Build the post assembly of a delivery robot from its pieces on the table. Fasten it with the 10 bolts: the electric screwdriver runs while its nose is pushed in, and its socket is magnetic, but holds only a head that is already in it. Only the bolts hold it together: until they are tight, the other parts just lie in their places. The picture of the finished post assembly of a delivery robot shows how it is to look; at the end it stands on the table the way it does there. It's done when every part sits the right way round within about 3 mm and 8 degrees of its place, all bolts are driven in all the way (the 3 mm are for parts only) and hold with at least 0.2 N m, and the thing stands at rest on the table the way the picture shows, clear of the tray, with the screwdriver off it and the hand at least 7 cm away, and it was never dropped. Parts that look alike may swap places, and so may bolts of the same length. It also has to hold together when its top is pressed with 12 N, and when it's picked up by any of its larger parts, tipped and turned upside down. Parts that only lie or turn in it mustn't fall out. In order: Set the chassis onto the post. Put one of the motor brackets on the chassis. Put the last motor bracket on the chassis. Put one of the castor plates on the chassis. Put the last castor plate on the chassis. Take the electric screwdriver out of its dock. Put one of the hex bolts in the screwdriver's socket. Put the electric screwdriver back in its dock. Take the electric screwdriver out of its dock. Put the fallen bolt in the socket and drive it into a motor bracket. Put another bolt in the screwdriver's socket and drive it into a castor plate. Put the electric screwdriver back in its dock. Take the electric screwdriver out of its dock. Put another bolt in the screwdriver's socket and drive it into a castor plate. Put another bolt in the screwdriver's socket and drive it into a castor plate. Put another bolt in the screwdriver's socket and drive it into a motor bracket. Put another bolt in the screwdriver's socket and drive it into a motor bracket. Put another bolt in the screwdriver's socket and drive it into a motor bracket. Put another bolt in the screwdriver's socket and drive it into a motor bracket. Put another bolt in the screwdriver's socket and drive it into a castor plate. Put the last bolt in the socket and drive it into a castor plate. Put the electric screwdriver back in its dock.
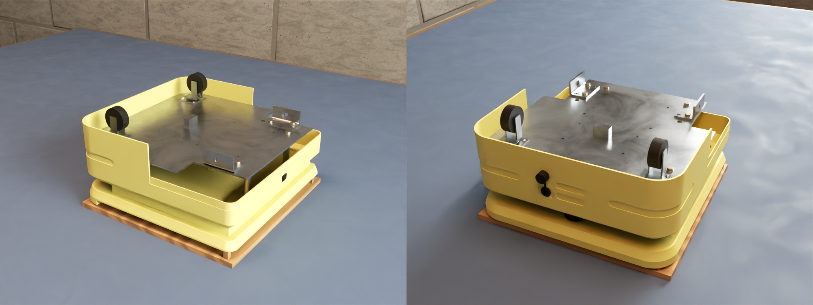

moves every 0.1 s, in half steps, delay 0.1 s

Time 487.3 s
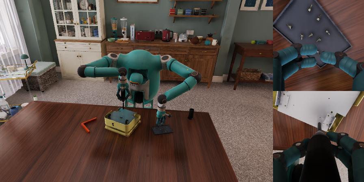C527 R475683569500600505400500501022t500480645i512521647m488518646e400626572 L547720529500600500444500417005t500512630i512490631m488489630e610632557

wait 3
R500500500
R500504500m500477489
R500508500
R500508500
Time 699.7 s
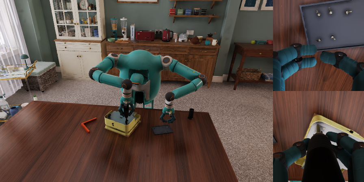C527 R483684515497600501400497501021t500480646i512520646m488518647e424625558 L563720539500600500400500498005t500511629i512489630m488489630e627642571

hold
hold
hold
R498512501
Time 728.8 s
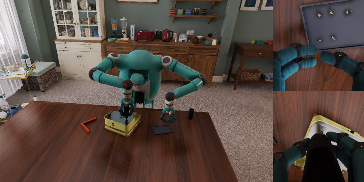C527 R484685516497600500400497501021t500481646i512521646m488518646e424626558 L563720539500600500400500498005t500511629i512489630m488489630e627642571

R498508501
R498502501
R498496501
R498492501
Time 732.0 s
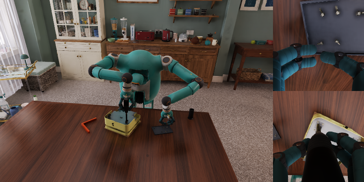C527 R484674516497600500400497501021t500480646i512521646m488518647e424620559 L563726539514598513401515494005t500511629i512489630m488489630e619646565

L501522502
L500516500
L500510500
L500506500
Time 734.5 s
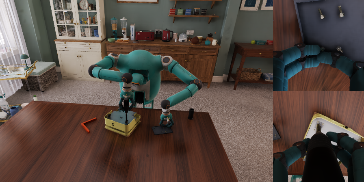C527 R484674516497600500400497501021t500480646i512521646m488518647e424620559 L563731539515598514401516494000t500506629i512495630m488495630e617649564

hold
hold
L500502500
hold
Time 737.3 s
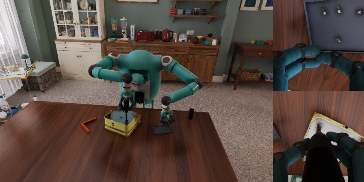C527 R484674516497600500400497501021t500480646i512521646m488518647e424620559 L563723539515598514401516494000t500505629i512496630m488496630e618648565

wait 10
R503496501 L500498500
R505492506 L500488500
R512484514 L499474498499500503500
R523470524 L489458497496502509500
R533462535 L475450495492504520500
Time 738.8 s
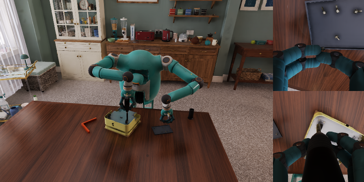C527 R486672518497600500400497501021t500480646i512521646m488518647e425619558 L562719539513598514401514494000t500505629i512496630m488496630e619646565

R542464542 L454462494486508534500
R546472546 L441476494479512547500
R552480550 L436480497475514553500
R553488551502500499500 L437478501475516553500
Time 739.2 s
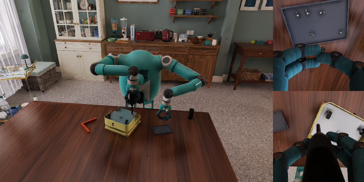C527 R495665527497600500400497501021t500480646i512521646m488518647e428615558 L551711537486599501401486501000t500505629i512496630m488496630e625643569

R552494554 L441486508475516553500
R552496554 L446496514474514554500t500497498i500502499m500502499
R552498552 L456502523474514554500m500503499
R551500550 L462504531475514556500
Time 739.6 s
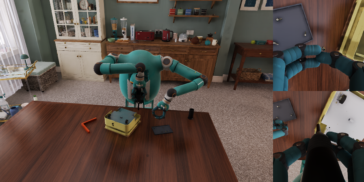C527 R507664539497600501400497501021t500480646i512521646m488518647e435614556 L538708539448584487415450518000t500505628i512496630m488496630e632646579

R551500550503500501500 L467504537475512556500t500496498i500503499
R549498547 L474506542475510553500i500504498m500503498
R541500540 L487510540480506544500t500495497m500504498e515538564
R532504531 L497514533484504535500e505566580
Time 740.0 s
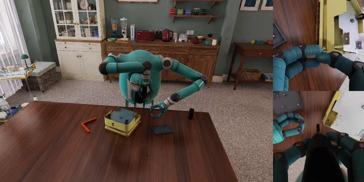C527 R518664550497600502400497501021t500480646i512521646m488518647e444614555 L530709547418554480442427536000t500504629i512496630m488496630e639652593

R528506528 L498514530484504531500e489598602
R532510531 L503510537482502536500
R534514536 L512504545482502543500t500495497i500504498m500504498
R534516536 L512496545480500544500
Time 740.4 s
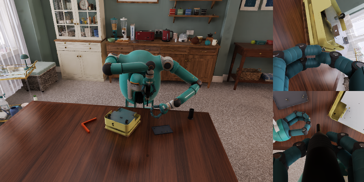C527 R525667556497600502400497501021t500481646i512521646m488518647e451614555 L531711555407529477464419546000t500504628i512497630m488497630e637671616

R526520529 L497488533485498537500
R515522517 L482484518490500525500
R508522507502502499500 L478490505495500512500
R504522503 L484496499
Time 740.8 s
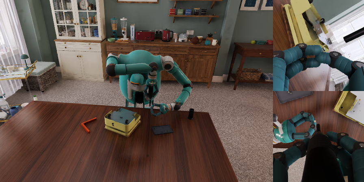C527 R530672562497600502400497501021t500481646i512521646m488518647e457616555 L530708561403504475483417554000t500504628i512497630m488497630e625686637

R501520502 L491498500
R500516500
R500510500
R500506500
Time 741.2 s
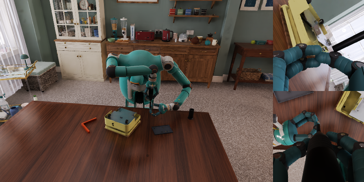C527 R530676562497600502400497502021t500481646i512521646m488518647e457619555 L528707561403503475483417554000t500504628i512497630m488497630e624688637

hold
hold
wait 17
L499498503
L501496506
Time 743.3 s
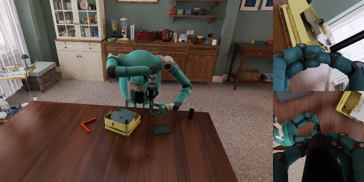C527 R530677562497600502400497502021t500481646i512521646m488518647e457620555 L528707561403503475483417554000t500504628i512497630m488497630e624688636

L503496510
L502494508
hold
L500498500
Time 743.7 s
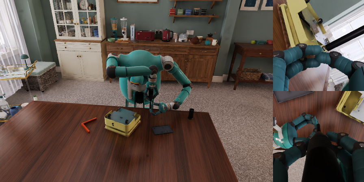C527 R530677562497600502400497501021t500481646i512521646m488518647e457620555 L528706562403503475483417554000t500504628i512497630m488497630e625687638

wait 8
L501498502
L502496504
L501494502
R500498500500478500500
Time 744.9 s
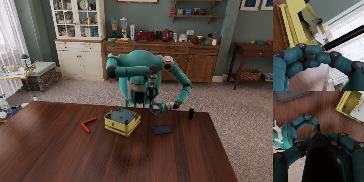C527 R530677562497600502400497502021t500481646i512521646m488518647e457620555 L528706563403503475483417554000t500504628i512497630m488497630e625686638

R498498501500434500500
R499498503500404500500
R497498504500398500500
R499498503500438500500
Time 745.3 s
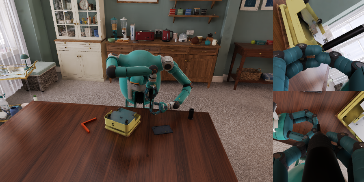C527 R530677562497600501408497460021t500481646i512521646m488518647e457620555 L528705563403503475483417554000t500504628i512497630m488497630e625686638

R500498500500518500500
R502498499500580500500
R503498496500604500500
R503498496500608500500 L501498502
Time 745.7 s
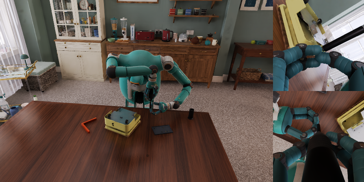C527 R530677562497600501404497472021t500481646i512521646m488518647e457620555 L528705563403503475483417554000t500504628i512497630m488497630e625686638

R504498498500608500500
R502498499498608501500
R501498497498606501500
R499498498500564500500
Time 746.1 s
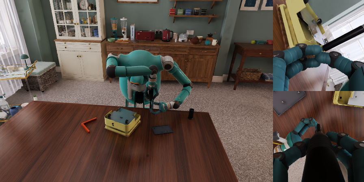C527 R530676562498600503414497551021t500481646i512521646m488518647e457619555 L529705563403503475483417554000t500503628i512497630m488497630e625686638

R500498500500482500500
R499500503500420500500
R499500503500396500500
R497500504500392500500
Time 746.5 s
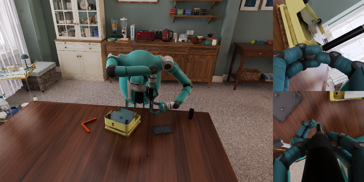C527 R530676562498600503409497541021t500481646i512521646m488518647e457619555 L528705563403503475483417554000t500503629i512497630m488497630e625686638

R497498504500390500500
R496498502500390500500 L500498500
R498498501500396500500
R498498501500438500500
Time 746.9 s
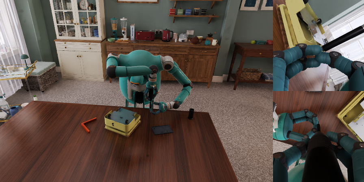C527 R530676562496600501408497460021t500480646i512521646m488518647e457620555 L528705563403503475483417554000t500503629i512497630m488497630e625686638

R500498500500518500500 L500500500t500496498
R502498499500580500500
R504498498500604500500 Lt500497498m500503499
R504498498500588500500 Li500503499
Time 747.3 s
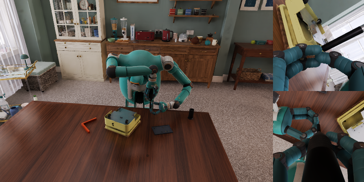C527 R530677562497600501408497462021t500481646i512521646m488518647e457620555 L528705563403503475483417554000t500503629i512497630m488497630e626686638

R502498499500544500500
Rm500477489
Lt500498499i500502499m500502499
hold
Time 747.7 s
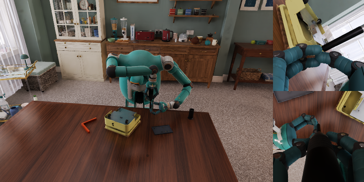C527 R530676562497600502400497501021t500481646i512521646m488518647e457619555 L529705563403503475483417554000t500504629i512497630m488496630e626686638

Li500501499
Lt500499499
L500502500m500501499
L500504500
L498508501m500502499
L498516501
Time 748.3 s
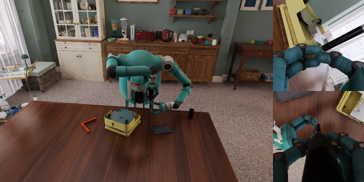C527 R530677562497600502400497501021t500481646i512521646m488518647e457619555 L529705563403503475483417554000t500504629i512497630m488496630e625686638

L500518500t500497499i500502499m500503499
L500512500t500499499i500501500m500502499
Li500499500m500501499
Lt500501500m500501500
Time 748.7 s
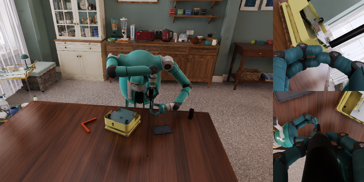C527 R530677562497600502400497501021t500481646i512521646m488518647e457619555 L528708563403503475483417554000t500504629i512498630m488496631e624687639

Lt500499499m500501499
Li500501500
Li500501500m500502499
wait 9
R500496500 Lt500499500m500501500
R500492500 L505500502t500502500i500497500m500499500
R500486500 L513502503t500505501i500494501m500495500
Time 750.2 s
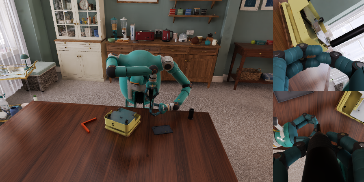C527 R530676562497600502400497501021t500481646i512521646m488518647e457619555 L528708563403503475483417554000t500505629i512498630m488496631e624687639

R501474502 L518502504t500507501i500492501m500494500
R498458501 L522500507
R495438498 L524500508t500503500m500497500
R483434493 L522500504501500502500i500499500
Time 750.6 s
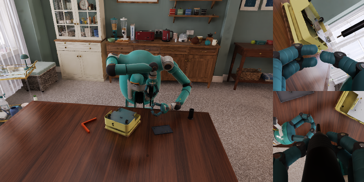C527 R530669562497600502400497501021t500481646i512521646m488518647e457616555 L533708564403504475483417554004t500511630i512490631m488491631e625686641

R454464481 L521496496505498504500
R428496469 L512488480508496507500
R416508467 L490474454518492513500
R414508468 L472464431526486520500
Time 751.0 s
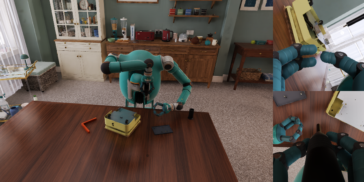C527 R518663557498600502400497501021t500481646i512521646m488518647e448612555 L536707561404501472485414549005t500512630i512490631m488490630e625685642

R416512467 L463462423532484522500
R422518470 L463466423536484522500
R434524476 L460472422542484521500
R452530482498500501500 L458482423547484517500
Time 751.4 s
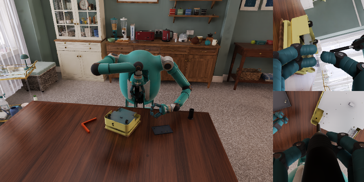C527 R500667551498600502400498501021t500481646i512521646m488518647e430616557 L528698544408493461497403524005t500512630i512490631m488490630e622690631

R478534489 L458492427552484514500
R496534497 L459504433556484509500
R502524499 L462514443559484501500
R502514499 L468520451559486497500
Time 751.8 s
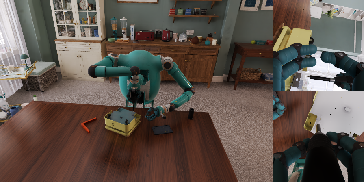C527 R496675549497600502400497501021t500481646i512521646m488518647e424620558 L519698528414504450505401484005t500512630i512490631m488490630e623687611

R500506500 L480532461559484492500e513402372
L490542471558484486500
R500498500 L497546481555484481500
L507546487555484476500
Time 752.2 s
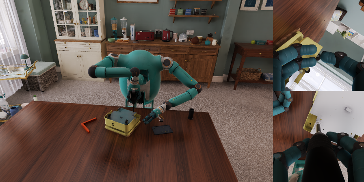C527 R496676549497600502400497501021t500481646i512521646m488518647e424621559 L515706520421532447504417444005t500512630i512490631m488490630e625667584

L518540495554482474500e474392414
L528530502551480472500
L535522511549480468500
L545514517548480466500
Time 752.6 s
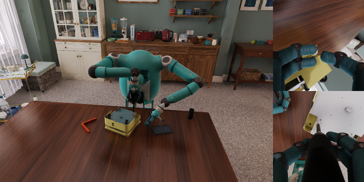C527 R496676548497600502400497501021t500481646i512521646m488518647e424621559 L520715519438565456501445417005t500512630i512490631m488490630e620645565

L557512524546478463500
L566512527543478462500
L569512530541476461500e467434479
L571512533541476461500
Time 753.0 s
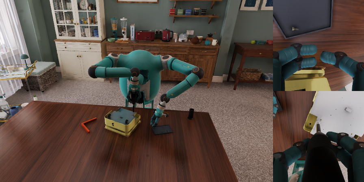C527 R496676548497600502400497501021t500481646i512521646m488518647e424621559 L534719525466590474506474404005t500512630i512490631m488490630e613623557

L575508536538476460500
L568504532534478465500
L549504526525484474500
L529504517514492484500
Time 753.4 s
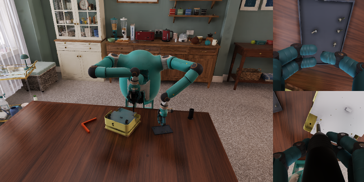C527 R496676548497600502400497501021t500481646i512521646m488518647e424621559 L551720532495600495520497402005t500512630i512490631m488490630e609614555

L511502508507496492500
hold
hold
hold
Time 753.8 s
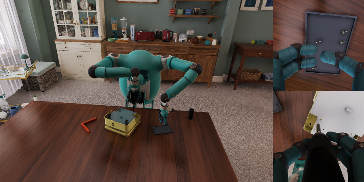C527 R496676548497600502400497501021t500481646i512521646m488518647e424621559 L554721534500600500523500403005t500512630i512490631m488490630e607614554

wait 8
R500502500
R501510502
R501518502
R501520502
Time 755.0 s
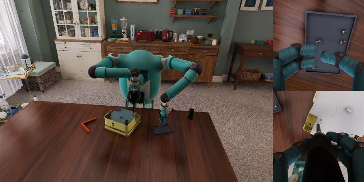C527 R496678549497600502400497501021t500481646i512521646m488518647e424623559 L553721534500600500523500403005t500512630i512490631m488490630e607614554

R500516500
R500510500
R500506500
hold
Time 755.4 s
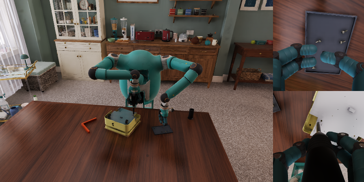C527 R496681549497600502400497501021t500481646i512521646m488518647e424624559 L553721534500600500523500403005t500512630i512490631m488490630e607614554

hold
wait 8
R501498497
hold
R500496500
